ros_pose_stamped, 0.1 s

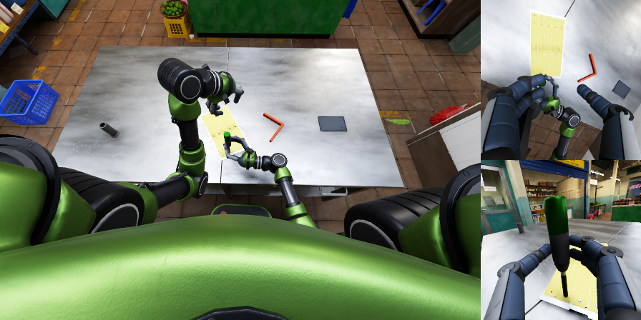R 435 74 890, 63 77 2, 77 -63 -1, 23, tips 0 -21 145, 12 19 146, -12 19 146. L 475 71 1101, 30 -8 -95, 48 -85 22, 49, tips 0 34 145, 12 -33 147, -12 -32 146. Base. Camera 88 3 1577, 36 2 -93, 6 -100 0
right_pose: {position: {x: 0.4347, y: 0.0736, z: 0.8896}, orientation: {x: -0.633, y: -0.296, z: -0.645, w: 0.308}}
right_gripper: {position: 0.0229}
right_thumb: {thumb_x: 0.0000, thumb_y: -0.0211, thumb_z: 0.1449}
right_index: {index_x: 0.0115, index_y: 0.0188, index_z: 0.1457}
right_middle: {middle_x: -0.0115, middle_y: 0.0190, middle_z: 0.1458}
left_pose: {position: {x: 0.4749, y: 0.0712, z: 1.1005}, orientation: {x: 0.952, y: 0.262, z: 0.137, w: 0.080}}
left_gripper: {position: 0.0493}
left_thumb: {thumb_x: 0.0000, thumb_y: 0.0338, thumb_z: 0.1453}
left_index: {index_x: 0.0115, index_y: -0.0327, index_z: 0.1466}
left_middle: {middle_x: -0.0115, middle_y: -0.0324, middle_z: 0.1464}
base: {forward: 0.0000, left: 0.0000, turn_left: 0.000}

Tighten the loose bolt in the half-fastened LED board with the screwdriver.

right_pose: {position: {x: 0.4348, y: 0.0735, z: 0.8940}, orientation: {x: -0.633, y: -0.296, z: -0.645, w: 0.308}}
right_gripper: {position: 0.0082}
right_thumb: {thumb_x: 0.0000, thumb_y: -0.0004, thumb_z: 0.1361}
right_index: {index_x: 0.0115, index_y: 0.0015, index_z: 0.1390}
right_middle: {middle_x: -0.0115, middle_y: 0.0027, middle_z: 0.1398}
left_pose: {position: {x: 0.4750, y: 0.0713, z: 1.1006}, orientation: {x: 0.952, y: 0.262, z: 0.137, w: 0.080}}
left_gripper: {position: 0.0499}
left_thumb: {thumb_x: 0.0000, thumb_y: 0.0341, thumb_z: 0.1453}
left_index: {index_x: 0.0115, index_y: -0.0335, index_z: 0.1466}
left_middle: {middle_x: -0.0115, middle_y: -0.0327, middle_z: 0.1464}
